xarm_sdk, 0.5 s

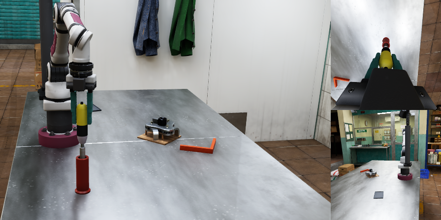R 61 -460 995, 0 0 -100, -96 27 0, 33. Camera -17 -1705 1391, 25 93 -28, 97 -25 4
arm.set_servo_cartesian([60.5, -460.1, 994.7, -179.8, 0.3, -105.4])
arm.set_gripper_position(349)

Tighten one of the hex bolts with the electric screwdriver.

arm.set_servo_cartesian([90.7, -413.3, 1078.1, -179.3, 0.2, -105.4])
arm.set_gripper_position(1)
